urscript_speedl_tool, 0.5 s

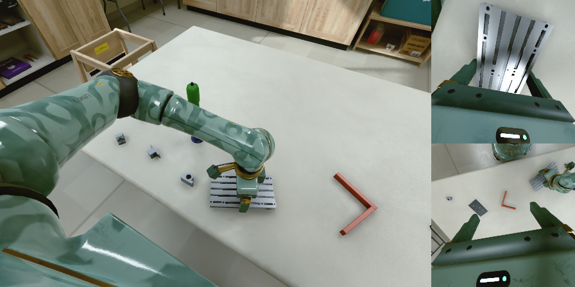R 307 123 90, 0 100 1, -87 0 50, 110. L 76 567 268, -1 100 0, 3 0 100, 100. Base. Camera 590, 0 79 61, 100 0 0

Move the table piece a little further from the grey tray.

speedl(in_tool([0.000, 0.000, 0.000, 0.00, 0.00, 0.00]), a=5) # right
rq_move(0) # right
speedl(in_tool([0.002, 0.001, 0.019, 0.00, 0.00, 0.00]), a=5) # left
rq_move(47) # left
set_base([0.000, 0.000, 0.000])
